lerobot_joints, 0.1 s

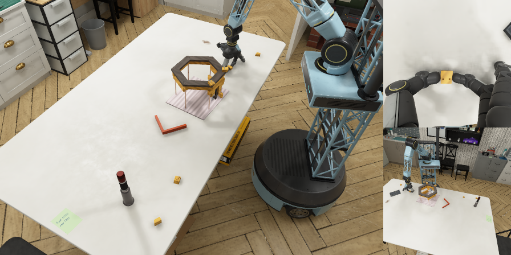R joints 23 45 -9 117 10 19 83, 543 -296 5, -3 -4 -100, -51 -86 5, 23, tips 0 -26 158, 30 111 168, 0 20 161, -30 114 166. Torso joints 504. Base. Camera 581 1306 1154, 9 -67 -73, -99 -13 0
{"j1.pos": 22.9, "j2.pos": 45.4, "j3.pos": -8.6, "j4.pos": 116.8, "j5.pos": 9.9, "j6.pos": 19.0, "j7.pos": 82.6, "grip.pos": 15, "thumb_x.pos": 0.0, "thumb_y.pos": -26.2, "thumb_z.pos": 157.6, "index_x.pos": 30.3, "index_y.pos": 110.9, "index_z.pos": 167.6, "middle_x.pos": 0.0, "middle_y.pos": 20.4, "middle_z.pos": 160.7, "ring_x.pos": -30.3, "ring_y.pos": 114.0, "ring_z.pos": 166.1, "t1.pos": 504.2, "forward.pos": 0.0, "left.pos": 0.0, "turn_left.pos": 0.0}

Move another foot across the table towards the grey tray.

{"j1.pos": 23.0, "j2.pos": 45.5, "j3.pos": -8.5, "j4.pos": 116.7, "j5.pos": 9.9, "j6.pos": 19.0, "j7.pos": 82.5, "grip.pos": 22, "thumb_x.pos": 0.0, "thumb_y.pos": -32.2, "thumb_z.pos": 157.6, "index_x.pos": 30.3, "index_y.pos": 116.9, "index_z.pos": 163.6, "middle_x.pos": 0.0, "middle_y.pos": 27.4, "middle_z.pos": 160.7, "ring_x.pos": -30.3, "ring_y.pos": 118.0, "ring_z.pos": 163.1, "t1.pos": 504.2, "forward.pos": 0.0, "left.pos": 0.0, "turn_left.pos": 0.0}
